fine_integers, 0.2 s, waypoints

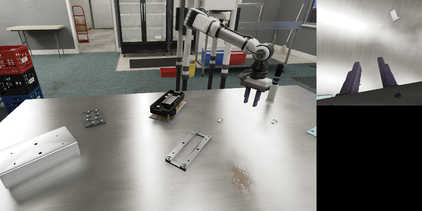R 784 -23 121, 0 0 -100, -88 -48 0, 34. Base. Camera 1506 -526 520, -88 10 -47, 11 99 -1
78439,-2331,12133,27019,-15940,-31,3352,0,0,0

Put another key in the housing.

78440,-2266,12134,27013,-15936,-24,3352,6,1305,0
